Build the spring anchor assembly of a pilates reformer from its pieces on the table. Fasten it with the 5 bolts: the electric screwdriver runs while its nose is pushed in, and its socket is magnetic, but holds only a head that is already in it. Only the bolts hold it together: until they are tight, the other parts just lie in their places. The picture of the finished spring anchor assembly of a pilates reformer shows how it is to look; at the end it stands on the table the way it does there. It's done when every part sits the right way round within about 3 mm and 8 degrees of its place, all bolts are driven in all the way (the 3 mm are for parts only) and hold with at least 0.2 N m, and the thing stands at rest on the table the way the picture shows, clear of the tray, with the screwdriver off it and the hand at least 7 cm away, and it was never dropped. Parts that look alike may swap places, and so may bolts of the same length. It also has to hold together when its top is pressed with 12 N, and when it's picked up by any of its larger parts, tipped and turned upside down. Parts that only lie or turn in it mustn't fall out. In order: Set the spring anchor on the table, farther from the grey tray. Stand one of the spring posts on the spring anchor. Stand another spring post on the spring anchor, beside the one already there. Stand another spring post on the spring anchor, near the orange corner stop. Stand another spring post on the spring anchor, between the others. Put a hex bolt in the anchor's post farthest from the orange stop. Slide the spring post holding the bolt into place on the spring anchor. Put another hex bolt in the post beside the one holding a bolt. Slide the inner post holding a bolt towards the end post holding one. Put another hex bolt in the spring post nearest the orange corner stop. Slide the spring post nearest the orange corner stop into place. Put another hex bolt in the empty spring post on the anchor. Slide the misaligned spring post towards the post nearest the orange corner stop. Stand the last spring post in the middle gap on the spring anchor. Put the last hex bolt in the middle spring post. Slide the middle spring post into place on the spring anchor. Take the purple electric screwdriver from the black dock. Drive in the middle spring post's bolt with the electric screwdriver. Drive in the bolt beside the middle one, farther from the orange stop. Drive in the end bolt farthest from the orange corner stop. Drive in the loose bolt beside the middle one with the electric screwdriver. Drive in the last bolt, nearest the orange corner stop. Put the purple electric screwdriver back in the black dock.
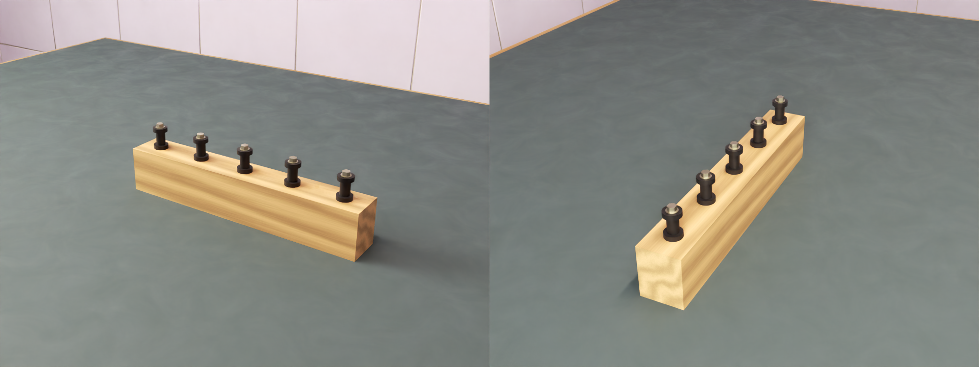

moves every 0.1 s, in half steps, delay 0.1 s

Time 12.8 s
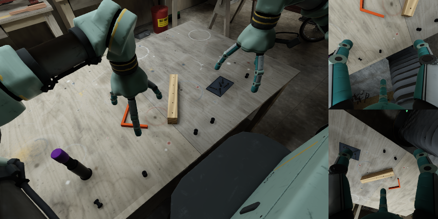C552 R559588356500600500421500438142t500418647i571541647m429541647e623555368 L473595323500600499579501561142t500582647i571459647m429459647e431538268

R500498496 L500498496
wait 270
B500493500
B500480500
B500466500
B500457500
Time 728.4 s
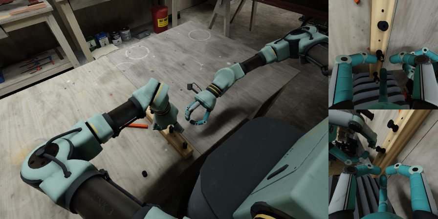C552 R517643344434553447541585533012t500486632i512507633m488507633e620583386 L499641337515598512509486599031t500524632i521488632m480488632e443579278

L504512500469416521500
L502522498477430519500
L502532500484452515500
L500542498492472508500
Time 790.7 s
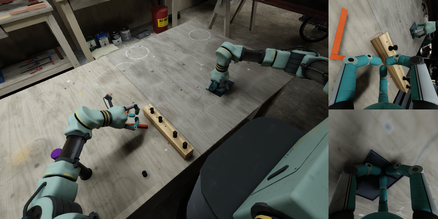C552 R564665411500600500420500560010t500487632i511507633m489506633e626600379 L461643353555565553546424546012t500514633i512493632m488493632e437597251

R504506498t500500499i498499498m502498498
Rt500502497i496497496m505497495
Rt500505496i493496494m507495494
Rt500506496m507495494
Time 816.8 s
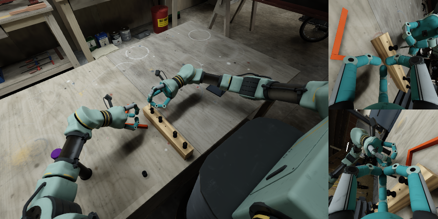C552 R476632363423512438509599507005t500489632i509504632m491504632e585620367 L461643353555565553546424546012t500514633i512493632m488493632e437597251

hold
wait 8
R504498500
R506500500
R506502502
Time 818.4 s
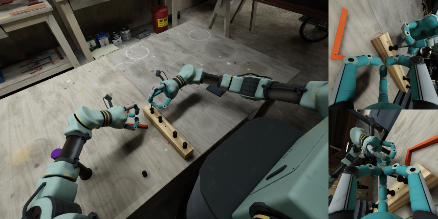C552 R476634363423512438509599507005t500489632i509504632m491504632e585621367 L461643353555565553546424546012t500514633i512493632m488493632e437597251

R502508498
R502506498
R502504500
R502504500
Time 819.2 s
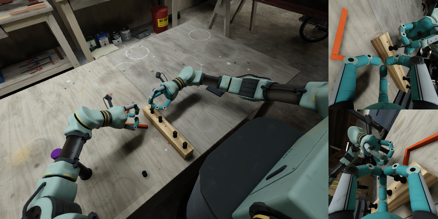C552 R476636363423512438509599507005t500489632i509504632m491504632e584621366 L461643353555565553546424546012t500514633i512493632m488493632e437597251

hold
hold
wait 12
Ri498498498
hold
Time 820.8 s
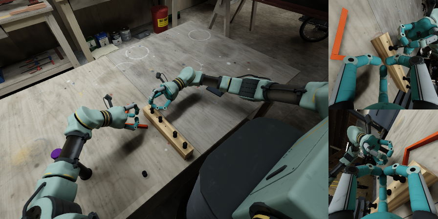C552 R476637363423512438509599507005t500489632i509504632m491504632e584621366 L461643353555565553546424546012t500514633i512493632m488493632e437597251

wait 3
R502498500
hold
R502502498502500498500
R502504496504500498500
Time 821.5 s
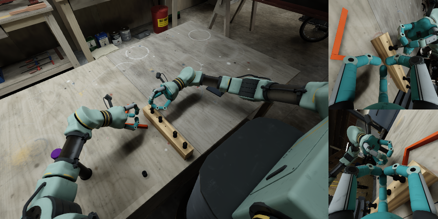C552 R476637363423512438509599507005t500489632i509505632m491504632e584621366 L461643353555565553546424546012t500514633i512493632m488493632e437597251

R502506496
R502508498504500496500
R502510498504500496500
R502510498
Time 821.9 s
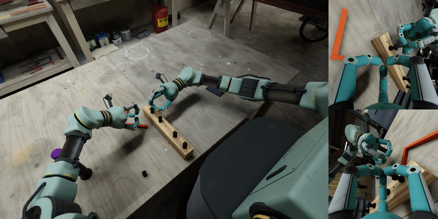C552 R476638363423514438511599509005t500489632i509505632m491504632e584621366 L461643353555565553546424546012t500514633i512493632m488493632e437597251

R502510498
R502510498502500500500
R502510498
R502508498
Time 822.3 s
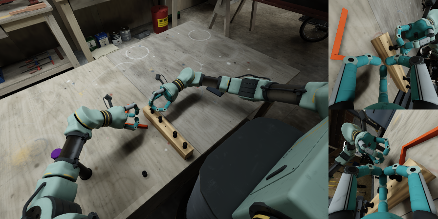C552 R476640363423516438512599510005t500489632i509505632m491504632e584621366 L461643353555565553546424546012t500514633i512493632m488493632e437597251

hold
hold
hold
hold
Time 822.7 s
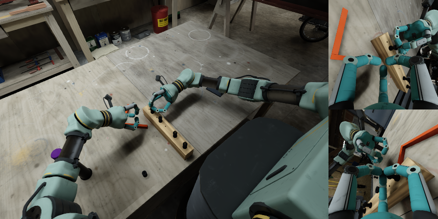C552 R476641363423516438512599511005t500489632i509505632m491504632e583622366 L461643353555565553546424546012t500514633i512493632m488493632e437597251

hold
hold
R502496498
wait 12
Rt500502499i499499500m501498499
Rt500499500i501500500m499500500
Rt500498500i502501500m499501500
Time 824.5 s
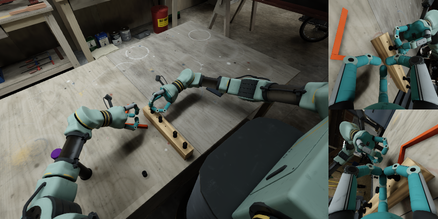C552 R476641363423516438512599511006t500489632i509505633m491505633e583622366 L461643353555565553546424546012t500514633i512493632m488493632e437597251

Rt500497500i503501500m497501500
Rt500496500i504502500m496502500
Rt500492500i508505500m492505500
Rt500491501i509506500m491506500
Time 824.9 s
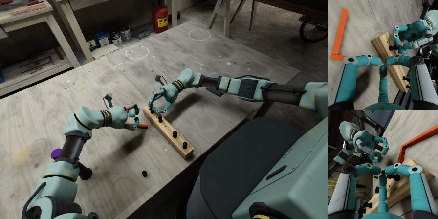C552 R476641363423516438512599511016t500483632i514507633m486507633e583622366 L461643353555565553546424546012t500514633i512493632m488493632e437597251

Rt500493500
hold
hold
hold
hold
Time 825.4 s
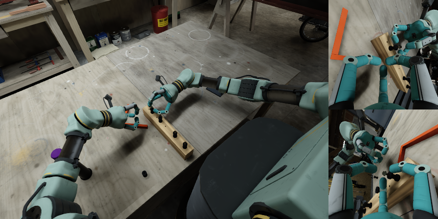C552 R476641363423516438512599511032t500476632i521512633m479512633e583622366 L461643353555565553546424546012t500514633i512493632m488493632e437597251

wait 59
R502496498506500494500
R502494498512500486500
R502492498523500471500
R502492498535500457500
R502490498540502445500
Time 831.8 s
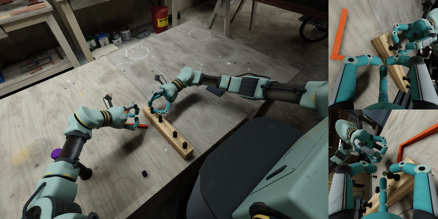C552 R476641363424523439518597515032t500476632i521512633m479512633e584620368 L461643353555565553546424546012t500514633i512493632m488493632e437597251

R502488498544504436500
R500488498542510431500
R500488500538516427500e437388530
R500488500529526425500
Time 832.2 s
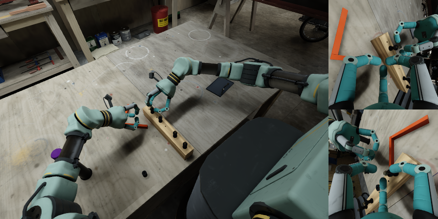C552 R476641363436557448546582534032t500476632i521512633m479512633e582606376 L461643353555565553546424546012t500514633i512493632m488493632e437597251

R502486500523536425500
R502488500516552427500
R502488500510564432500
R502490498508574436500
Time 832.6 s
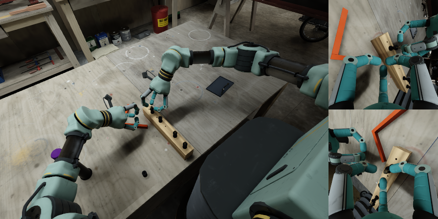C552 R476641363460586468582549530032t500476632i521512633m479512633e569587378 L461643353555564553546424546012t500514633i512493632m488493632e437597251

R502492496508580440500
R502494496510584444500
R502498496512586448500t500501500i499499499m501500499
R502502496516586455500i499499500m501500500
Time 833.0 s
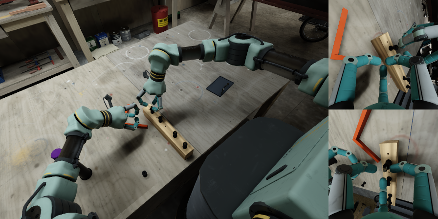C552 R477641363480597484598519493032t500476632i521512633m479512633e558579374 L461644353555565553546424546012t500514633i512493632m488493632e437597251

R502508498517584461500
R504518498517570471500
R506528500513552480500
R506538500508532488500
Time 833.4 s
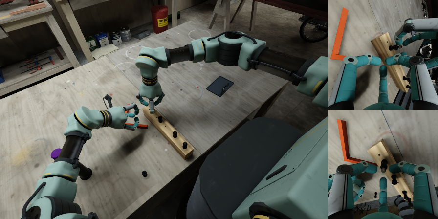C552 R477642364495600495590503457030t500477632i520511633m480512633e551576369 L461643353555564553546424546012t500514633i512493632m488493632e437597251

R504544500504516494500
R504540502
R502530500
R502516500
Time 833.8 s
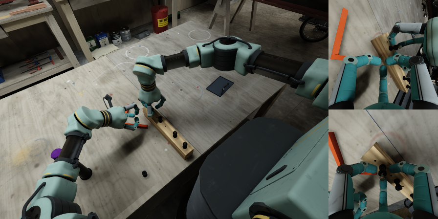C552 R477649364500600499584500445030t500477632i520511633m480512633e548579366 L461643353555565553546424546012t500514633i512493632m488493632e437597251

hold
hold
hold
hold
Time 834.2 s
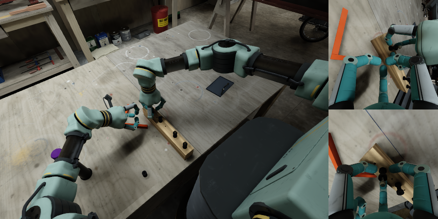C552 R477651364500600499584500445030t500477632i520511633m480512633e547580365 L461643353555564553546424546012t500514633i512493632m488493632e437597251

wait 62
Rt500504501i495498500m504497500
hold
Rt500504500i495498500m504497500
Rt500504500i496497500m505498500
Rt500504500i496497500m505498500
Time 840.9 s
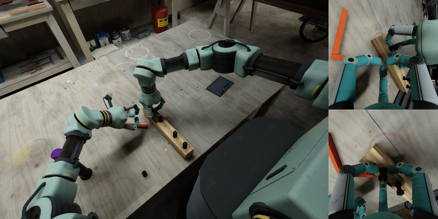C552 R477651364500600499584500445021t500481633i515509633m484509633e547580365 L461643353555564553546424546012t500514633i512493632m488493632e437597251

Rt500504500i496497500m505498500
Rt500504500i495497500m505497500
Rt500504500i495497500m504497500
Rt500505500i495497500m505497500
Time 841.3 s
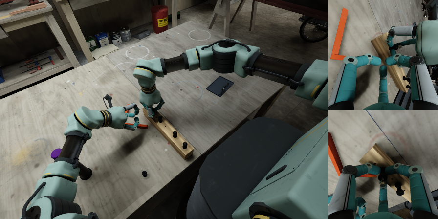C552 R477651364500600499584500445010t500486633i511506633m490506633e547580365 L461643353555564553546424546012t500514633i512493632m488493632e437597251

Rt500501499i498499498m502499498
Rt500502497i496498496m504497496
hold
hold
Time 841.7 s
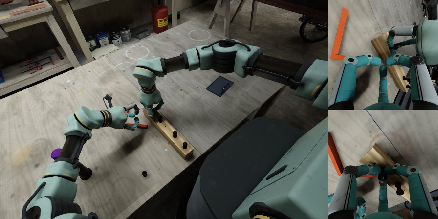C552 R477651364500600499584500445007t500486633i509505632m491506633e547580365 L461643353555564553546424546012t500514633i512493632m488493632e437597251

hold
hold
Ri497498498
hold
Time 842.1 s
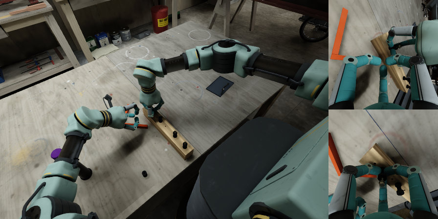C552 R477651364500600499584500445007t500486632i509505632m491505632e547580365 L461643353555564553546424546012t500514633i512493632m488493632e437597251

hold
hold
hold
hold
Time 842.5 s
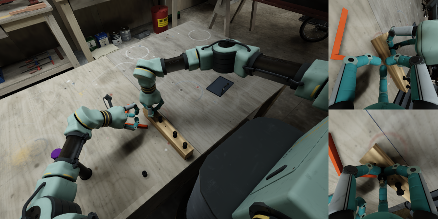C552 R477651364500600499584500445007t500486632i509505632m491505632e547580365 L461643353555564553546424546012t500514633i512493632m488493632e437597251

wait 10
Ri498498498
hold
hold
hold
hold
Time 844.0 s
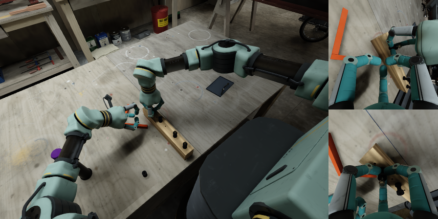C552 R477651364500600499584500445007t500486632i510505632m491505632e547580365 L461643353555564553546424546012t500514633i512493632m488493632e437597251

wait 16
R500496500
R498496502
R496496506i497499499
R494498512
R493498516
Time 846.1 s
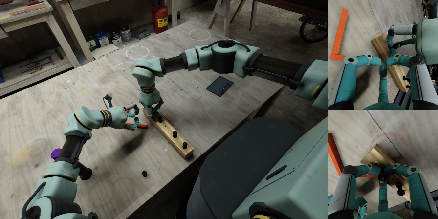C552 R476651365500600499584500445007t500486632i510505632m491505632e546580365 L461643353555564553546424546012t500514633i512493632m488493632e437597251

R491498516t500503498i497498498
R488496514
R490496512
R492496510
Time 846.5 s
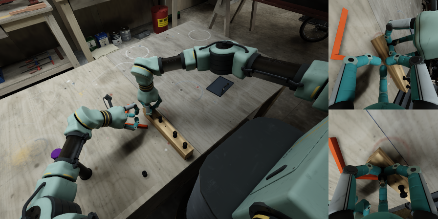C552 R474651367500600499584500445007t500487632i510505633m491505632e544580363 L461643353555564553546424546012t500514633i512493632m488493632e437597251

R496496508
hold
hold
hold
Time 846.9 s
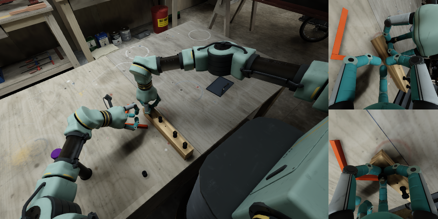C552 R473651369500600499584500445007t500487632i510505633m491505632e543580362 L461643353555564553546424546012t500514633i512493632m488493632e437597251

hold
hold
hold
hold
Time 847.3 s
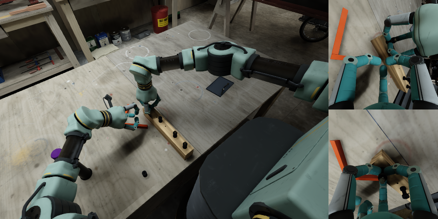C552 R473651369500600499584500445007t500487632i510505633m491505632e543580361 L461643353555564553546424546012t500514633i512493632m488493632e437597251

hold
hold
hold
hold
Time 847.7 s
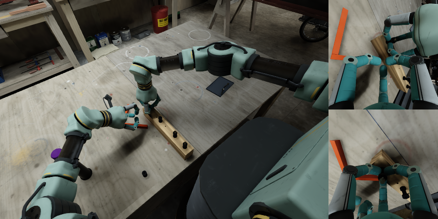C552 R473651369500600499584500445007t500487632i510505633m491505632e543580361 L461643353555564553546424546012t500514633i512493632m488493632e437597251

hold
hold
hold
hold
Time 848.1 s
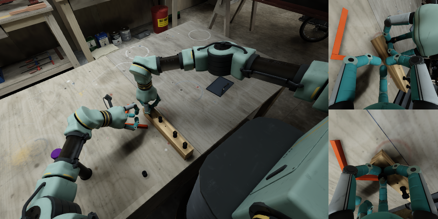C552 R473651369500600499584500445007t500487632i510505633m491505632e543580361 L461643353555564553546424546012t500514633i512493632m488493632e437597251

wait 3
Rt500502499
hold
hold
Rm503498498
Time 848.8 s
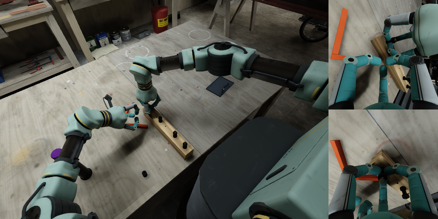C552 R473651369500600499584500445007t500486632i510505632m491505632e543580362 L461643353555564553546424546012t500514633i512493632m488493632e437597251

hold
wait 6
Ri496498497
hold
hold
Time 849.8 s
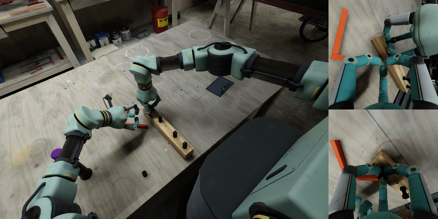C552 R473651369500600499584500445007t500486632i510505632m491505632e543580362 L461643353555564553546424546012t500514633i512493632m488493632e437597251

Ri497498498
hold
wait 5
Rt500502499i498499499m502498499
Rt500501500i499500500m501500500
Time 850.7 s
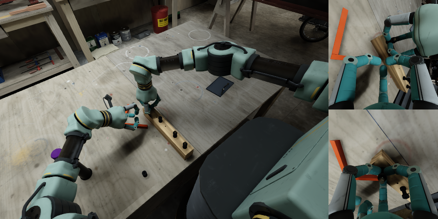C552 R473651369500600499584500445007t500486632i510505632m491505632e543580362 L461643353555564553546424546012t500514633i512493632m488493632e437597251

Rt500499500i501501500m499501500
Rt500497500i502501500m498501500
Rt500496499i503502499m497502499
Rt500494500i506503500m494503500
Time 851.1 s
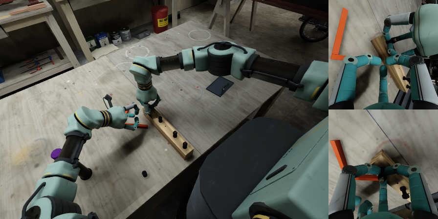C552 R473651369500600499584500445011t500484632i511506632m489506633e543580362 L461643353555564553546424546012t500514633i512493632m488493632e437597251

Ri507504500m493504500
hold
hold
hold
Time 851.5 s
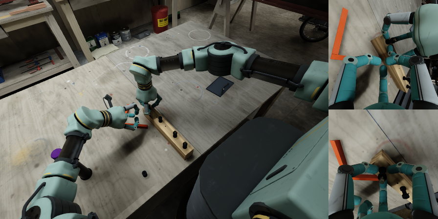C552 R473651369500600499584500445024t500479632i517509632m483510633e543580362 L461643353555564553546424546012t500514633i512493632m488493632e437597251

hold
Ri500501500
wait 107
R504496500 L504496498
R504490500 L512496490502502500500
R504482498 L523498477504504498500
R504466498 L540500455506506496500
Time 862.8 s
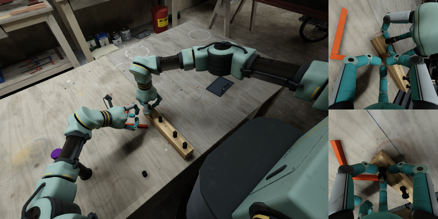C552 R473650369500600499584500445026t500479633i518511632m482510633e543580362 L461643352555564553546423545012t500514633i512493632m488493632e437597251

R504452498 L552500438508508494500
R506436500 L554498434508508494500
R512426504t500503500i498498500m503498500 L546494444508506494500
R532432513500502500500t500505500i496497500m504497500 L533494463
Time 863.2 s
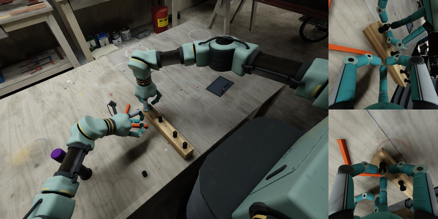C552 R473644368500600499584500445026t500479633i518511632m482510633e544576363 L468644344559561554545421540012t500514633i512493632m488493632e437599243

R555446524500506500500t500505500m504497500e548476544 L519496479
R583466539500512500500t500500499i499500500m501500500 L510496492500502498500
R606484550500522500500t500502499i497498498m504498498
R622498556500532500500t500504498i493496496m507496496
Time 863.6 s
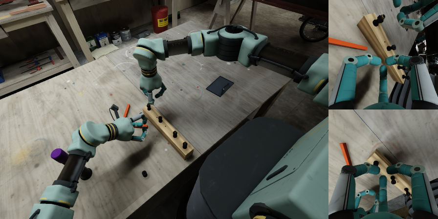C552 R481636372499600500582500442018t500483632i515508632m486508633e550571369 L471643340560559554544419539012t500514633i512493632m488493632e437600238

R632508556500540500500t500507497i491495495m509495494
R636512555500546500500i493496496m507496495
R638516553498548498500t500498502i504502503m496502503
R636516553498550498500m494504505
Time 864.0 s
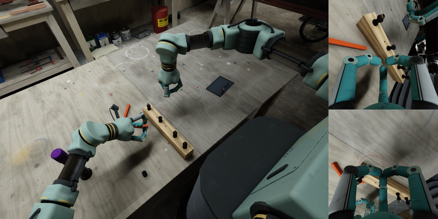C552 R500637381499600500568501427002t500489629i507504628m493504627e569572380 L471643340561559554544419539012t500514633i512493632m488493632e437600238

R634516555498550498500
R632512558500550500500i502502502
R630512560500550500500
R630510560500550500500
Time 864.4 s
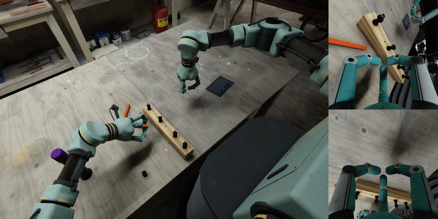C552 R520640389499600500547500411014t500485632i513507632m487507632e589575386 L471643340561559554544419539012t500514633i512493632m488493632e437600238

R632510560500550500500
R632510562500550500500
R632512562500550498500
R628518558500548498500
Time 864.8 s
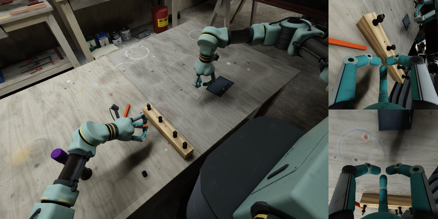C552 R540642399499600500522500402014t500485632i513508633m487508633e608576388 L471643340561559554544419539012t500514633i512493632m488493632e437600238

R622526552500546498500
R604540543500538500500
R581550535500530500500
R553552522500520500500
